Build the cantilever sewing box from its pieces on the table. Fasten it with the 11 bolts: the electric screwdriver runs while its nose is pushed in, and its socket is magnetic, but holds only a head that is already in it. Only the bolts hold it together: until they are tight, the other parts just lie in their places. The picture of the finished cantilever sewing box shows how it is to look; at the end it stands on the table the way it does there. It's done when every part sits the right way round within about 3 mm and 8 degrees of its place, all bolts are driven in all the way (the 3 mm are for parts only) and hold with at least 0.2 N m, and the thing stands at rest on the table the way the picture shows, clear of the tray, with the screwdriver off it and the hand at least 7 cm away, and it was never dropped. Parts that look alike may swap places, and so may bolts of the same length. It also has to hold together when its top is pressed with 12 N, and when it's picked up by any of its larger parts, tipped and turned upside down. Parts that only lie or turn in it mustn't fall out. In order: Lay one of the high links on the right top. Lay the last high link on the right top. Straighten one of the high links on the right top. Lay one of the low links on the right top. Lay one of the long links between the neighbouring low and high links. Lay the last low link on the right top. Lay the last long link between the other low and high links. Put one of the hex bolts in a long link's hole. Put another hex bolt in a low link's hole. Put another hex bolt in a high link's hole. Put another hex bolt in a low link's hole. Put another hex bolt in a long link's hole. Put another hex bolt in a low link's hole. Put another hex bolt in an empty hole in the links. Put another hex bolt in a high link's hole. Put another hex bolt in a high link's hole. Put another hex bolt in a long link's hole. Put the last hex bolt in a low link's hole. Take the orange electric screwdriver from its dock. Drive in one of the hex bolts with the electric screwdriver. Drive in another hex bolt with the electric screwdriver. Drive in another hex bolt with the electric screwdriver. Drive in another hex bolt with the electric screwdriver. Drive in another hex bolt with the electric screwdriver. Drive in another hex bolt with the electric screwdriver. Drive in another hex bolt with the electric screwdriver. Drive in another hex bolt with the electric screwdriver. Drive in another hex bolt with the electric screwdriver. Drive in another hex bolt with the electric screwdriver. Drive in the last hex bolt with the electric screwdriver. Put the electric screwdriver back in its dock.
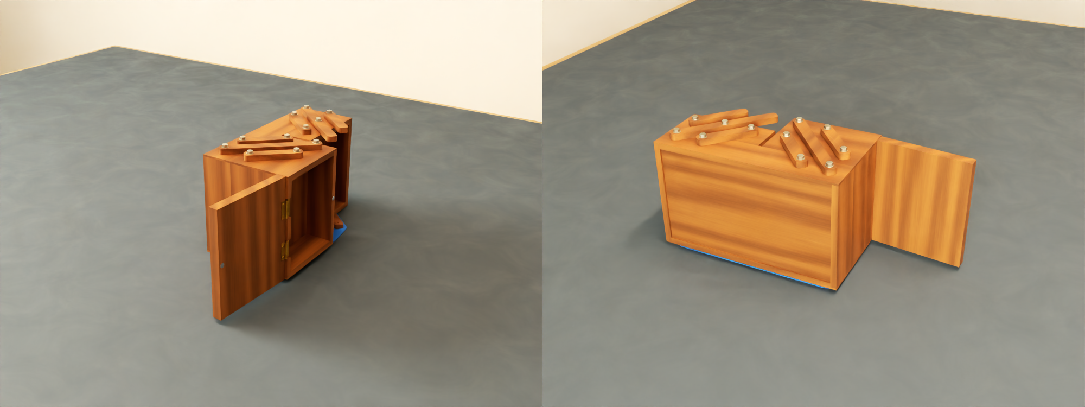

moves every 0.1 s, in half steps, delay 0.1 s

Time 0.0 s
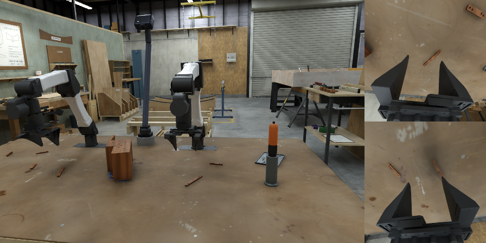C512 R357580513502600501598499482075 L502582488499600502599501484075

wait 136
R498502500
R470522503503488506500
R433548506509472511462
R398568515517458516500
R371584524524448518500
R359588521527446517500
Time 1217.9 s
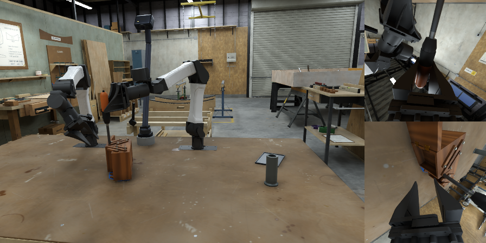C512 R409575505555578471583445512040 L423547493422519440562504421029

hold
hold
hold
hold
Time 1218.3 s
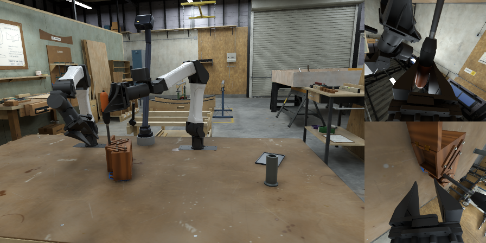C512 R409575505555578471583445512040 L423547493422519440562505421029

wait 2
L537668532540500454500
L519604514525500472500
L502542500511500489500
L495494491498500502500
L491468489491500509500
L489466487491500509500
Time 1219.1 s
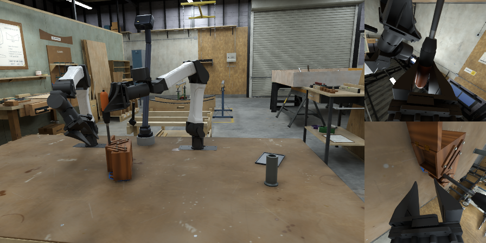C512 R409575505555578471583445512040 L423545493422517440562506422029

hold
hold
hold
hold
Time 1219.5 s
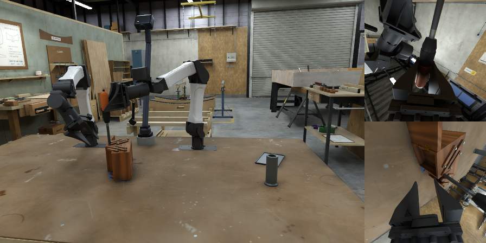C512 R409575505555578471583445512040 L423545493422517440562506422029

hold
hold
L493448491489500513500
L498400498482500524500
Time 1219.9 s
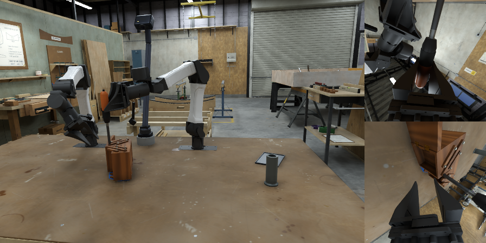C512 R409575505555578471583445512040 L423545493422517440562506422029

L502374502477500530500
L506366503471500529500
L506362505
L508360505473500532500
L504378504477500528500
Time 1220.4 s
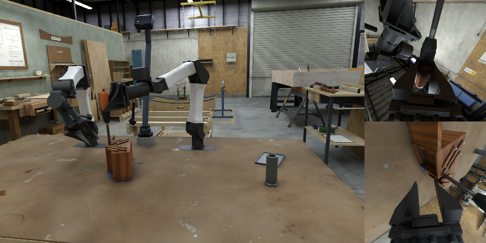C512 R409575505555578471583445512040 L423544493422516440562506422029

L500410502482500520500
L498426502484500517500
L498428500
hold
